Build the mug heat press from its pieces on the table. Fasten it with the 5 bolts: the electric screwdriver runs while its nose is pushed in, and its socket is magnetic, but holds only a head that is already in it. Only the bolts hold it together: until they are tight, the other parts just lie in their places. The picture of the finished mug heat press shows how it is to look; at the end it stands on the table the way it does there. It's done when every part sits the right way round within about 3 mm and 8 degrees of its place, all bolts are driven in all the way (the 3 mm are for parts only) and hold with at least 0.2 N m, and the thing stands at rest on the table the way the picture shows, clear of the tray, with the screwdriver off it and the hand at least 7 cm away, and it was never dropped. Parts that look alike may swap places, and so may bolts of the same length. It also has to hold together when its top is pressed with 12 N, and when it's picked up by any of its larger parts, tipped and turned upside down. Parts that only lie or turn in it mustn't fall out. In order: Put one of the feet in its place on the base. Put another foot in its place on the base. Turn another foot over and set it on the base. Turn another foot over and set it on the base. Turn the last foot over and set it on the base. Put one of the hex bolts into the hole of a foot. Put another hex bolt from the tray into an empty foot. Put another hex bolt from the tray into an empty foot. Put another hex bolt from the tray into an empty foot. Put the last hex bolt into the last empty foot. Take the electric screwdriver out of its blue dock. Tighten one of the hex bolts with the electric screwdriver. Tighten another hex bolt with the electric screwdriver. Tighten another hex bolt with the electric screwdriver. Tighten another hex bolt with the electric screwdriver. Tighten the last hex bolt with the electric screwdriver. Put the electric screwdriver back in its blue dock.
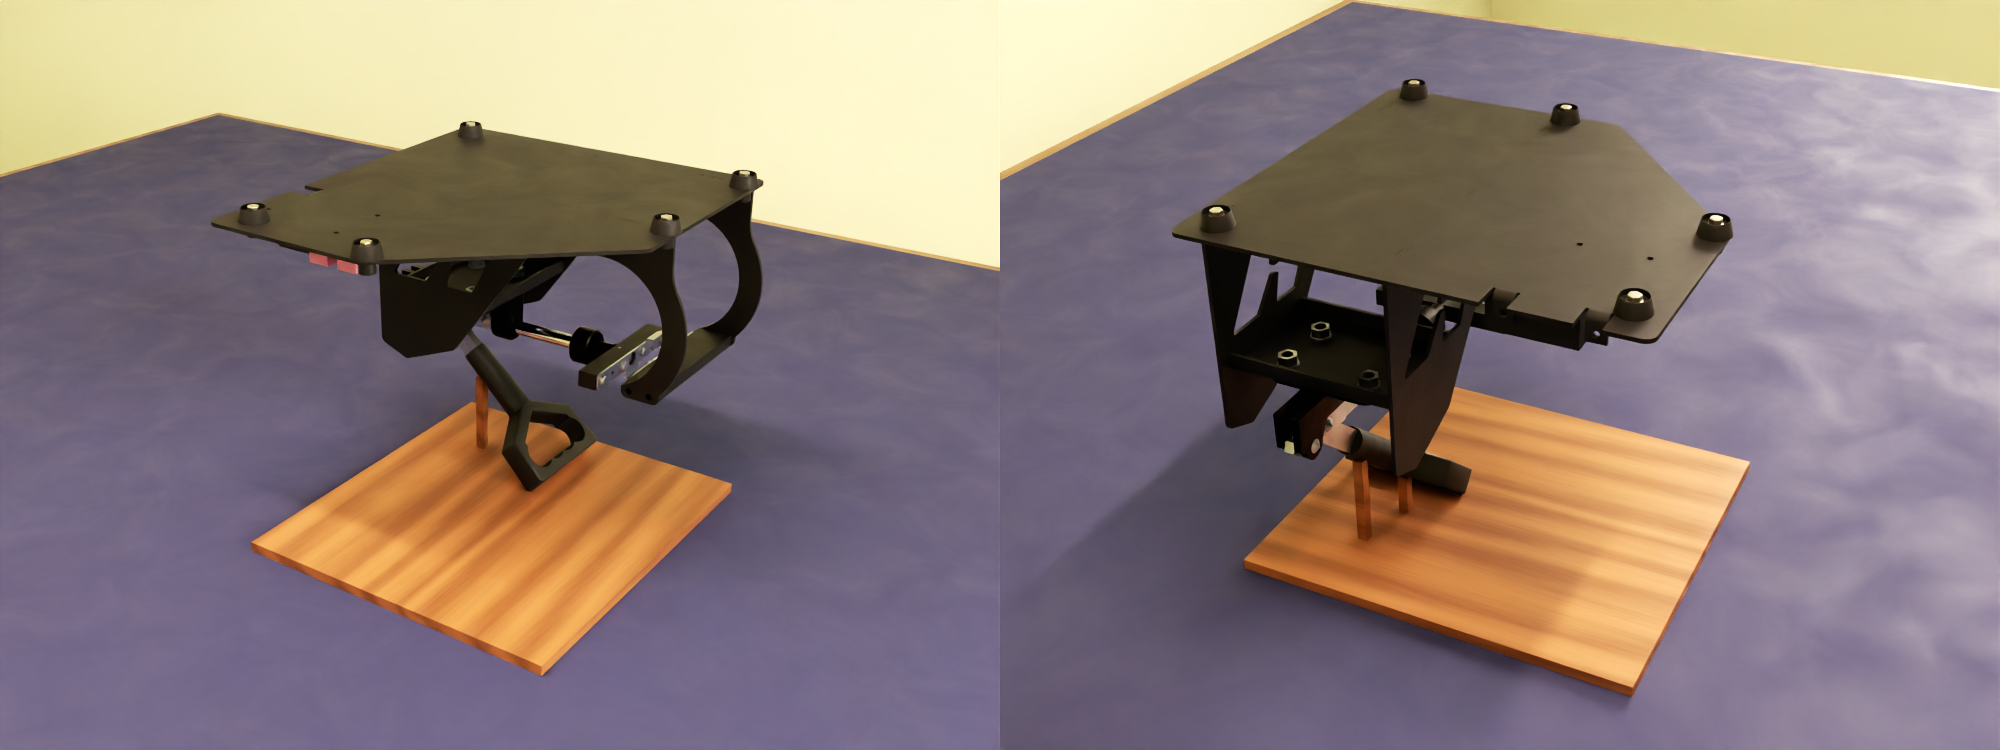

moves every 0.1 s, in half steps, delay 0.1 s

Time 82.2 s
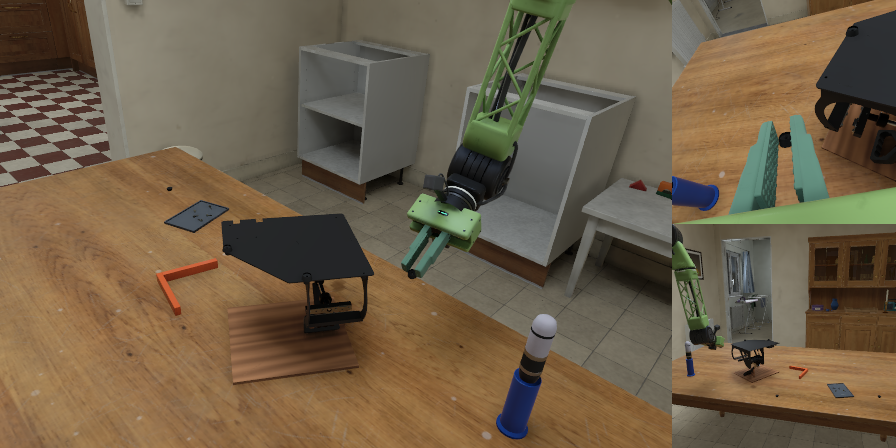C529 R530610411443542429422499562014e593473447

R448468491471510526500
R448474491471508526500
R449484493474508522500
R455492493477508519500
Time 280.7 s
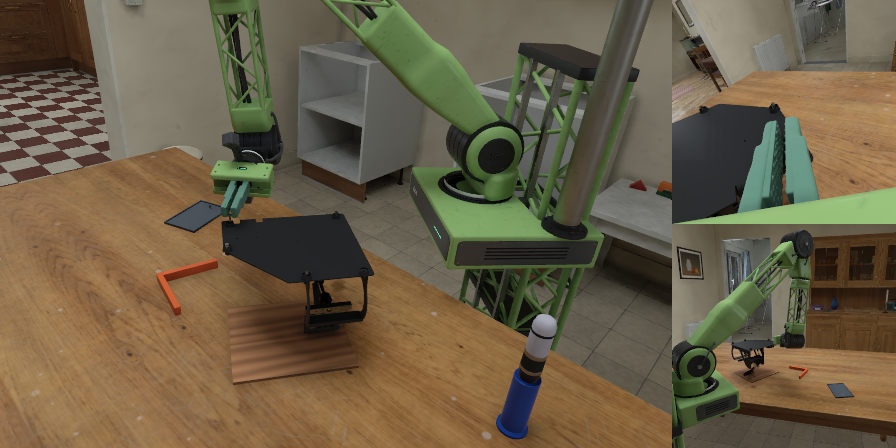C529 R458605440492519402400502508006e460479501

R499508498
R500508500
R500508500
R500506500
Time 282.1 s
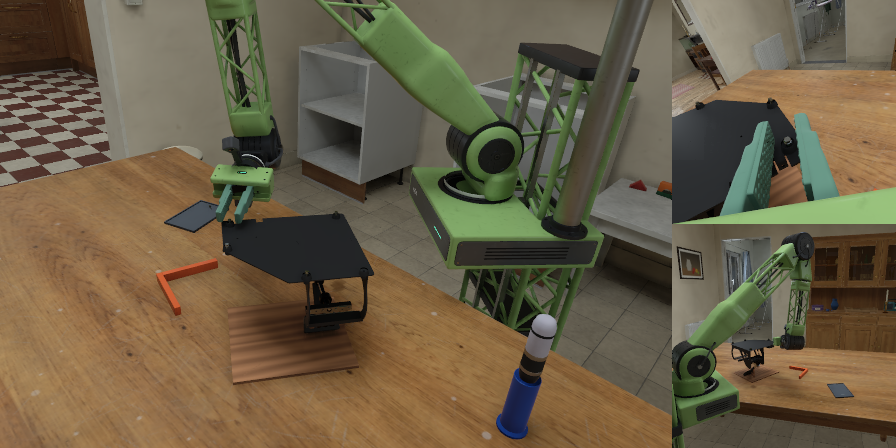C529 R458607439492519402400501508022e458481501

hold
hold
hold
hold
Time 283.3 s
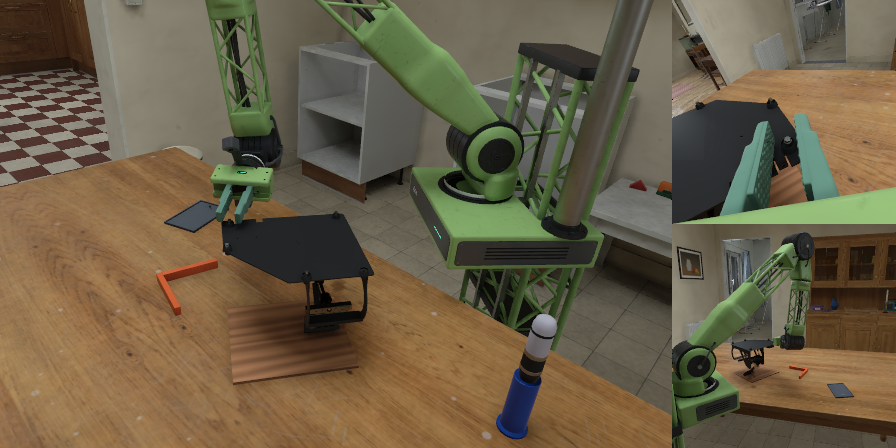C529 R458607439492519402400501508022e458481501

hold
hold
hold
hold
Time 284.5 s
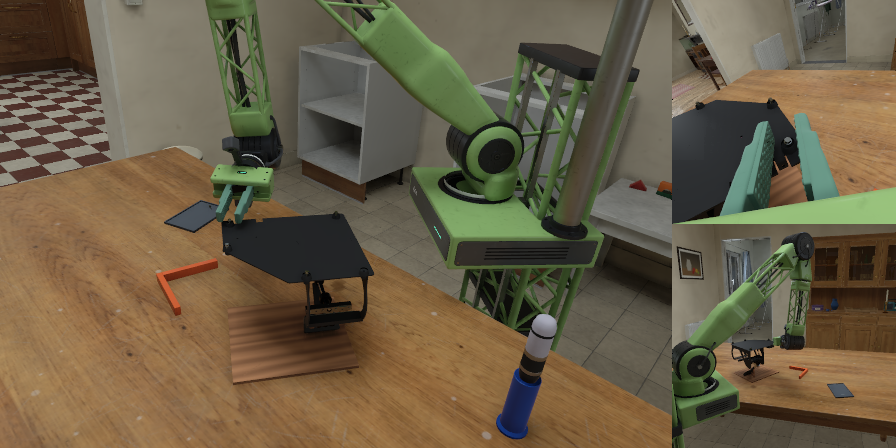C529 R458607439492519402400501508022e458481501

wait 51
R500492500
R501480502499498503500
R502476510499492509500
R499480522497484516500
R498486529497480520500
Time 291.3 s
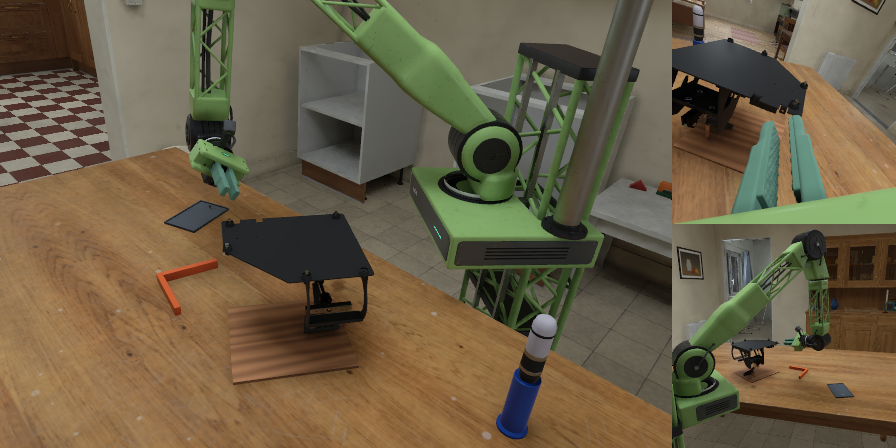C529 R456607464540522411431443456012e456482521

R490524542496474525500
R490524542499474526500
R490522542499474526500
R491524544499474526500
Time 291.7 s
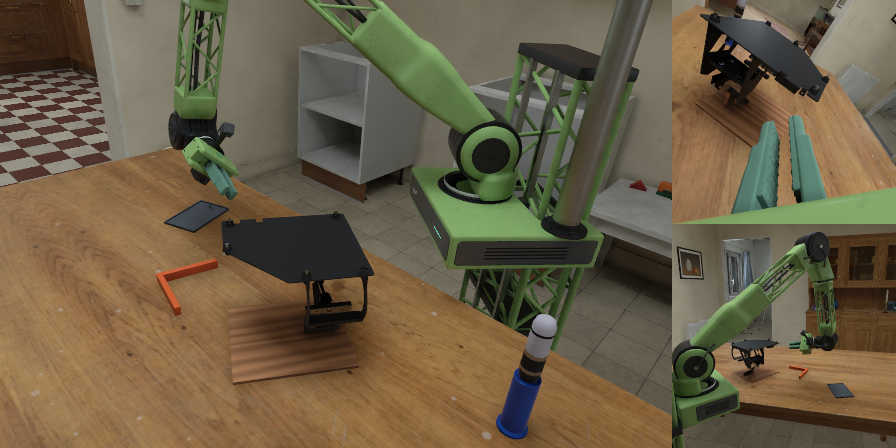C529 R454612473552529419453430445012e454485524

R489526545499474526500
R489526545499474526500
R489526545496474525500
R489526545496474525500
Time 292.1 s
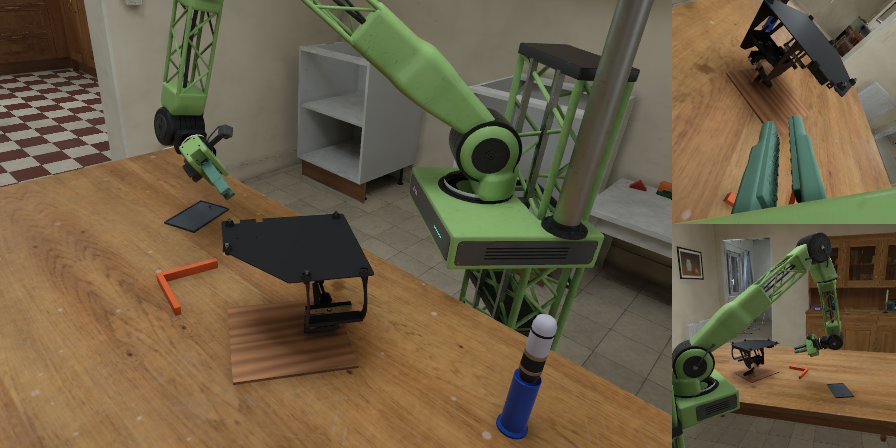C529 R452618483560538430479423440012e453486526

R488526543499474526500
R487524541499474526500
R490522542499474526500
R488524543498472524500
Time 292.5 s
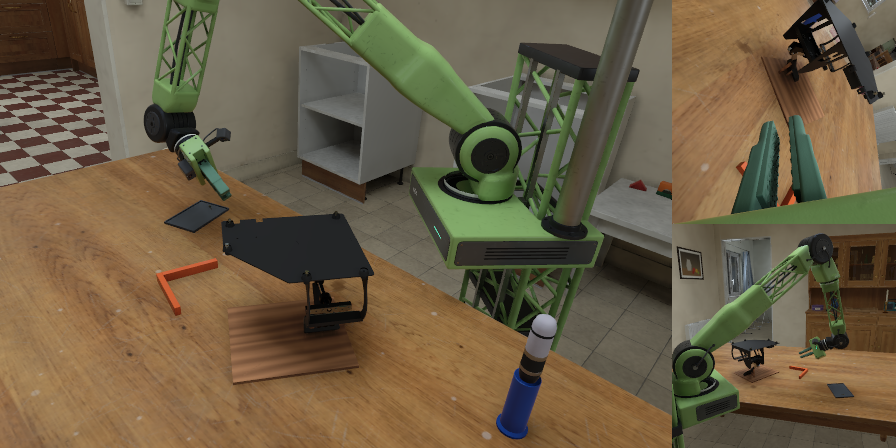C529 R450623492564548439503420440012e453486527

R486524543498472524500
R486522543496472525500
R486520543496472525500
R484522542498474524500
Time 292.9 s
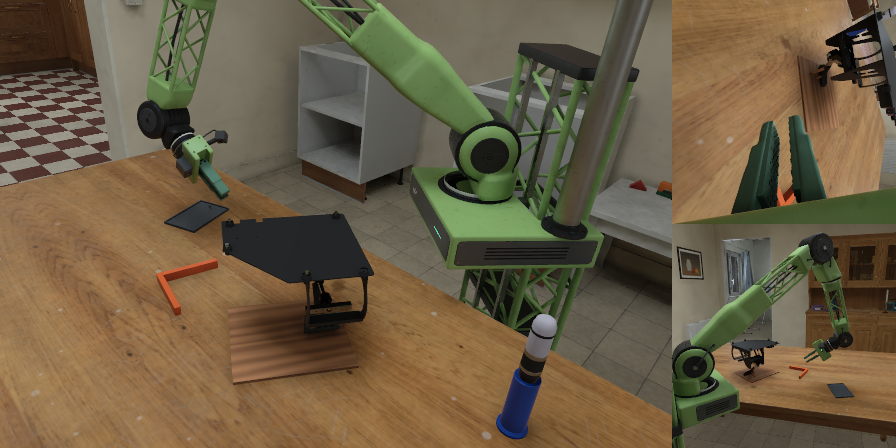C529 R447628503565560453533422447012e453486528

R484524542498472524500
R484522544498472524500
R484524544500472523500
R483524547500472523500
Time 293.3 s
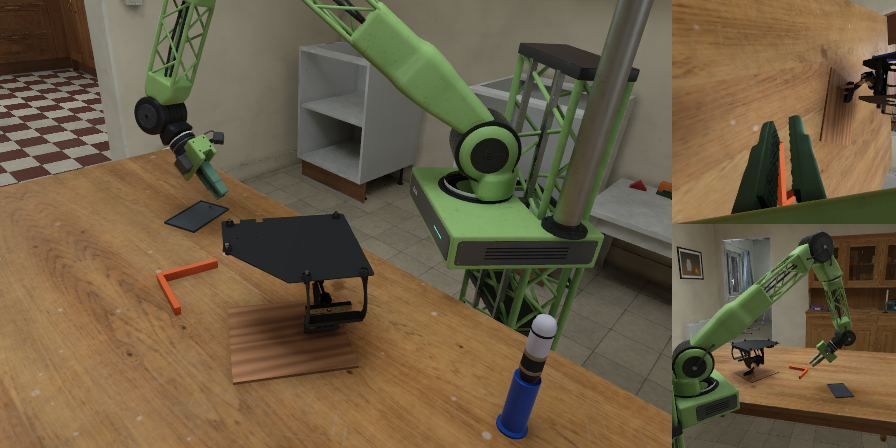C529 R443633512562570465557429458012e454485530

R480524546500472523500
R480524546498472524500
R480524546498472524500
R479524546498472524500
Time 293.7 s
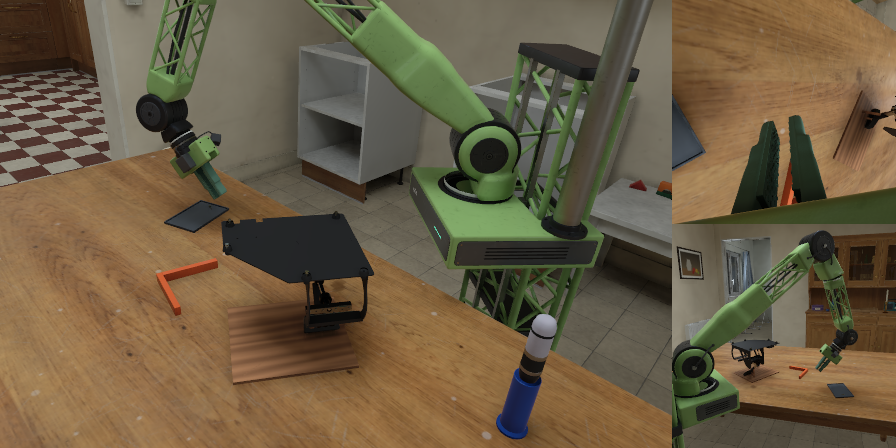C529 R439639523554580476576441473012e455484532

R478524544498472524500
R479524542498472524500
R479522542498472524500
R478520540498472524500
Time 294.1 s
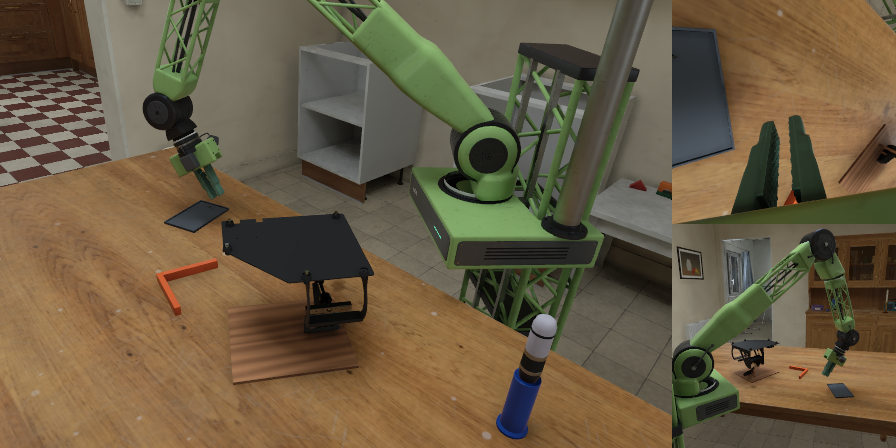C529 R435644531545588484588453490012e456484534

R480518539498472524500
R480518537498472524500
R480516537498472524500
R480516537498472522500
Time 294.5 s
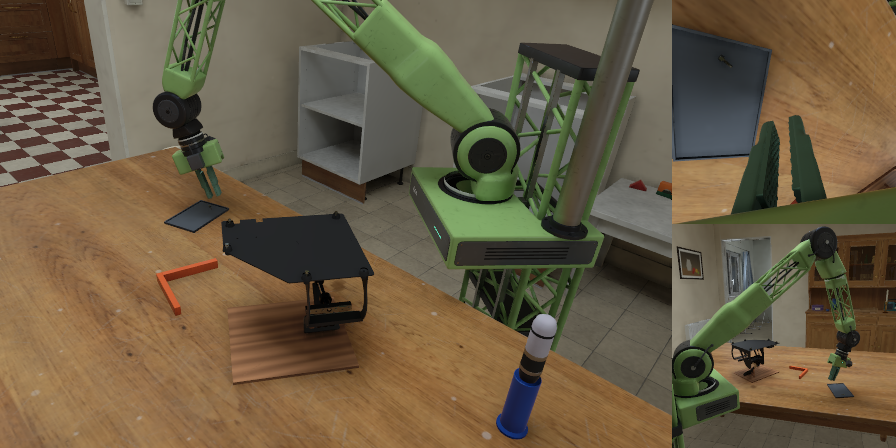C529 R429649541529595490595472513012e457482539

R481518537499472522500
R480520537502472523500
R479518535502470523500
R481520535501470521500
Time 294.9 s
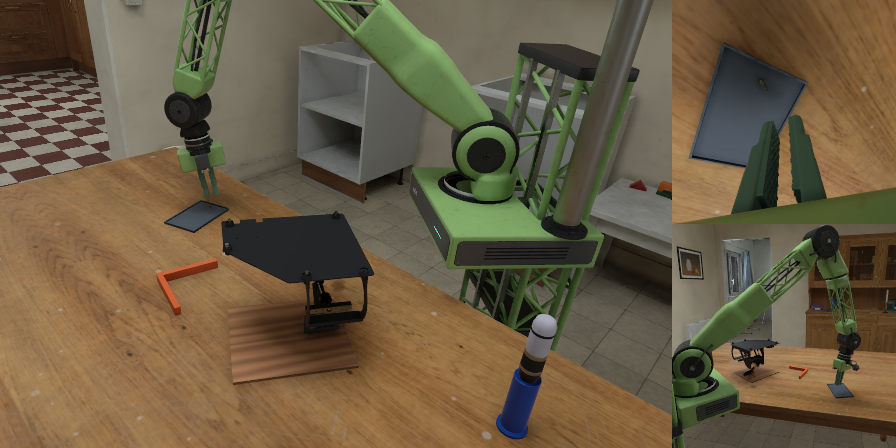C529 R425653549515599495593488533012e458482543

R482524532503474520500
R486524524504480516500
R491520516502486510500
R493518511500492506500
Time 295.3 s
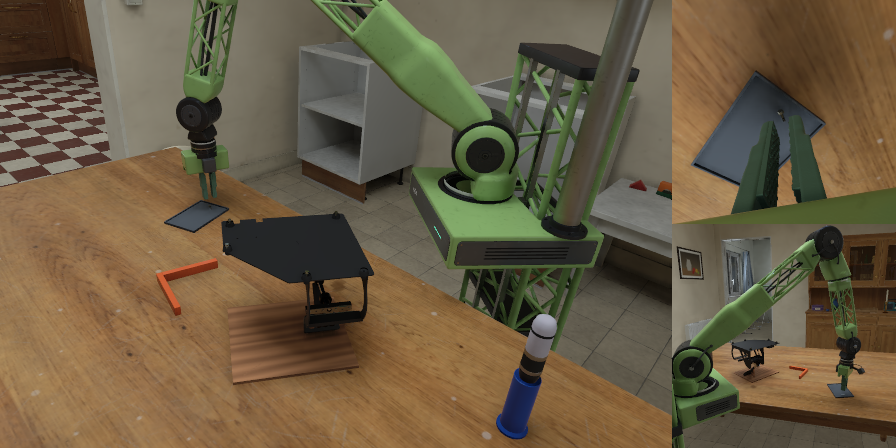C529 R421658555503600498587499550012e457485547

R498514505501496504500
R498508501
hold
R500500500
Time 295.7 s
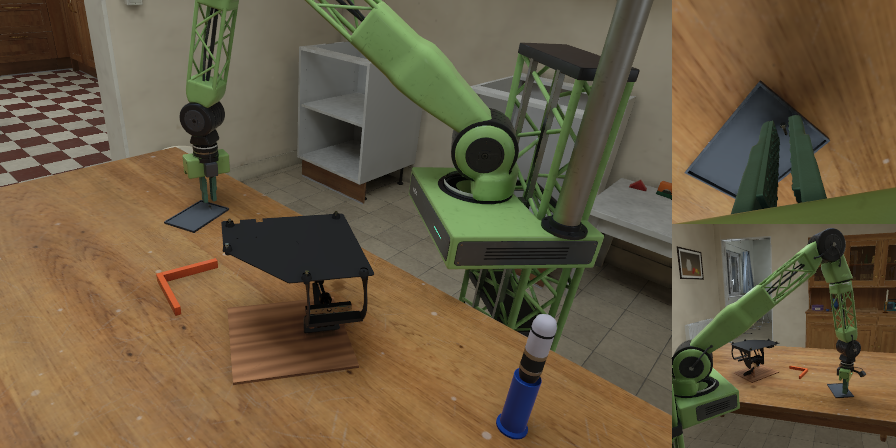C529 R421660556501600499585500552012e456486548

hold
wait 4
R500504500
R497512499
R497516499
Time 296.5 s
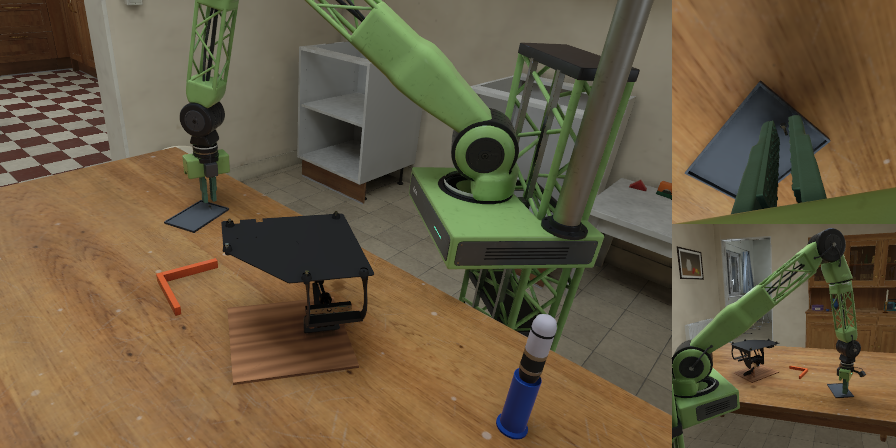C529 R421661556501600499585500552012e455487548

R497514499
R498510501500498500500
R497506499500492500500
R496502495500486500500
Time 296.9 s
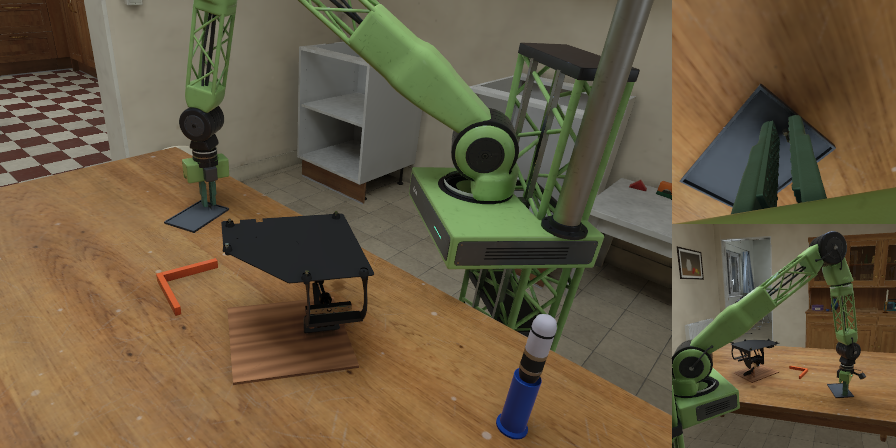C529 R420664556501600499585500553012e453489548

R493500494500480500500
R493502492500476500500
R493500492500472500500
R493500492500470500500
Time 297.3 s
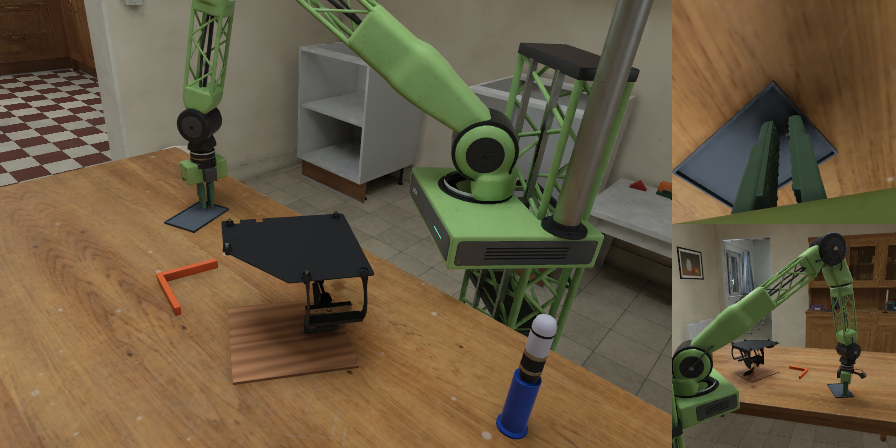C529 R419664555501600499577500564012e453490547

R495502493500470500500
R496500495498476501500
R496498495498484501500
R499496498500488500500
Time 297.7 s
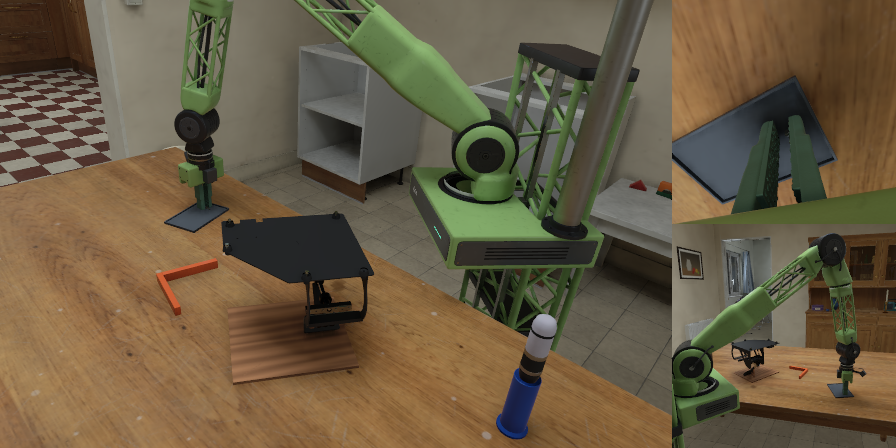C529 R418664553501600498560501580012e453490546

R501494502502488499500
R500494506500490500500
R500496506500490500500
R501500504500492500500
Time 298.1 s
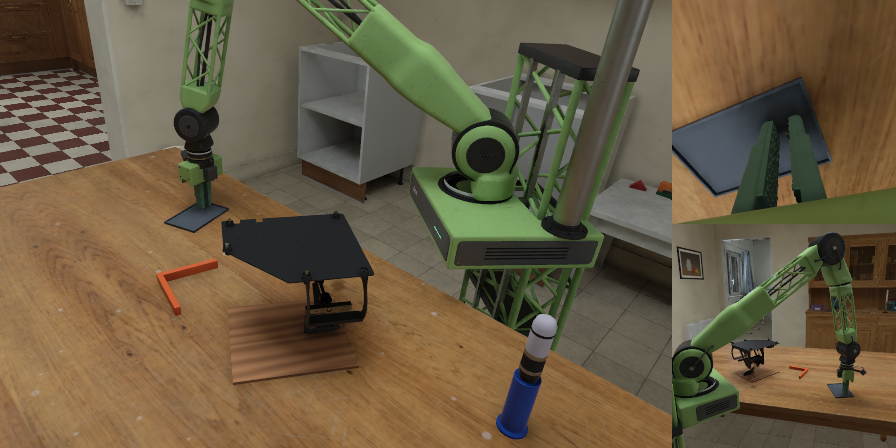C529 R418663554501600499553501585012e453489546

R501500502
hold
hold
hold
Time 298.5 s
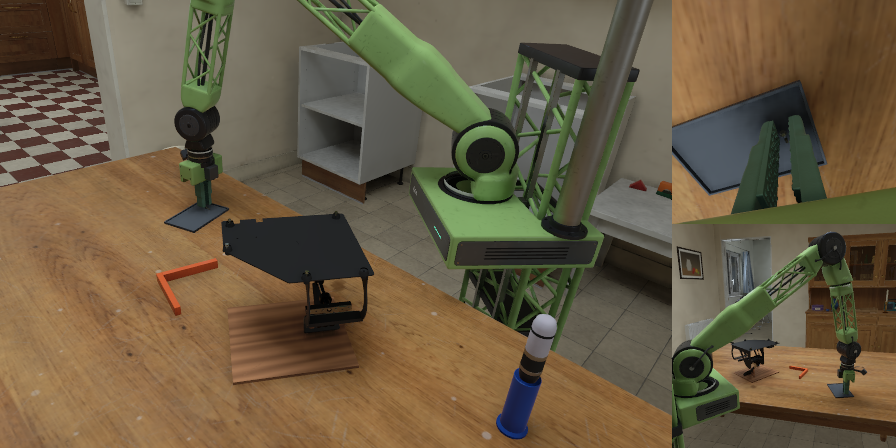C529 R418663554501600499551501586012e453489547

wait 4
R500500500500498500500
R499500498500496500500
R499502496500494500500
R499506496500490500500
R499510498500490500500
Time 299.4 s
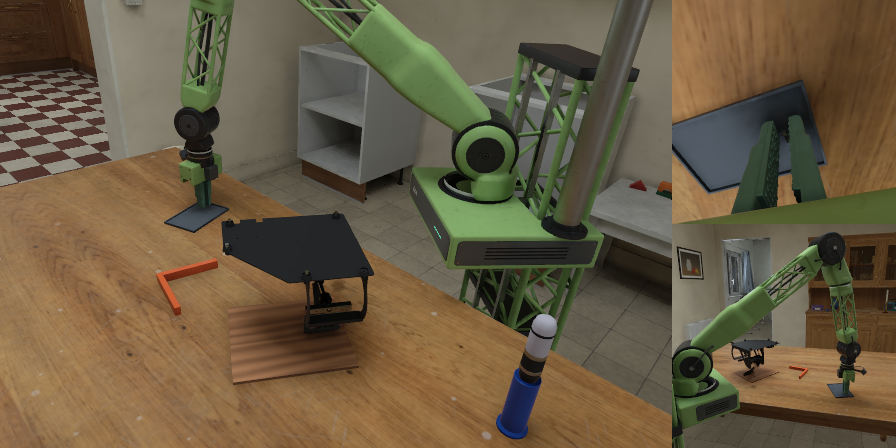C529 R417663554501600499548501588012e453489546

R499510498500492500500
R499508498
hold
hold
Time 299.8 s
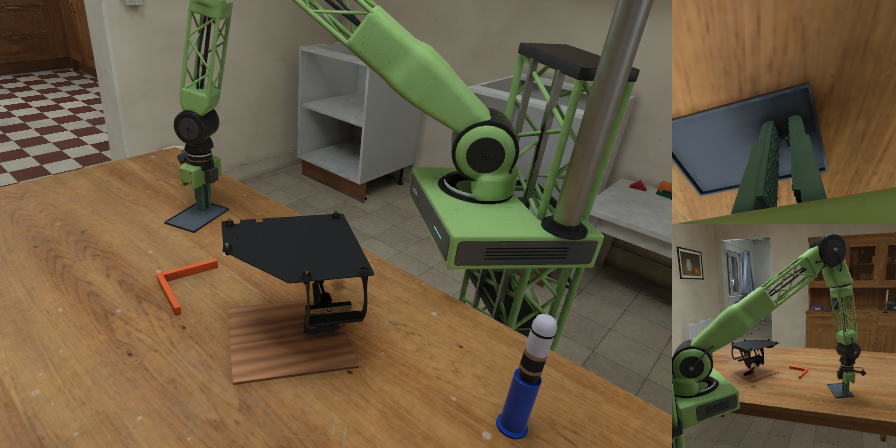C529 R417665553501600499543501590012e452491546

R500500500500500500488
hold
hold
hold
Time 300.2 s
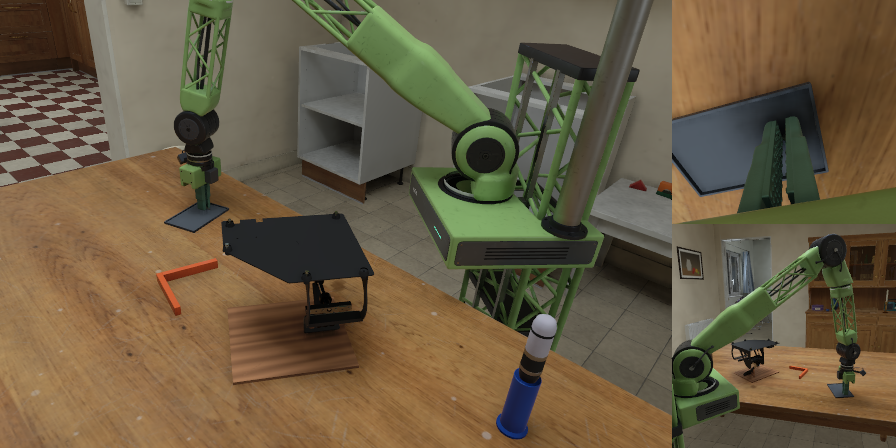C529 R417665553501600499543501590006e452491546

hold
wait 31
R497494499
R497482497
R491464488502504499500
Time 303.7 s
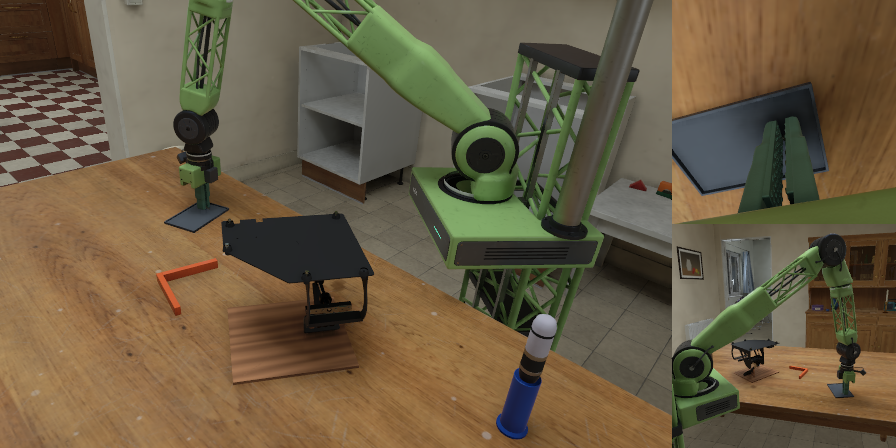C529 R417663553501600499543501590006e453489546

R480446475505510496500
R468436465511514496500
R463434458516514498500
R458434456518514502500
